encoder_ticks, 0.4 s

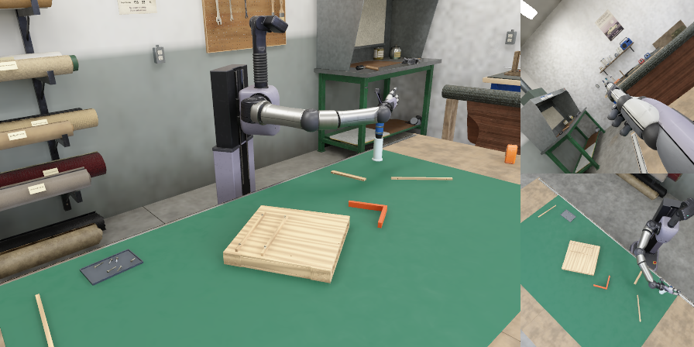R joints 87 19 94 54 1 -53 -1, 581 119 284, -57 82 8, 82 57 3, 0, tips 54 80 67, 19 67 88, 4 71 94, -11 66 89. Torso joints 654. Base. Camera 755 -1756 654, -36 86 -37, 93 37 -4
3033,2261,3122,2659,2056,1444,2033,0,54,80,67,19,67,88,4,71,94,-11,66,89,654,0,0,2048

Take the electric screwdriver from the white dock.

2943,2247,3118,2640,2063,1431,1936,0,54,80,67,19,68,88,4,70,94,-11,66,89,654,0,0,2048
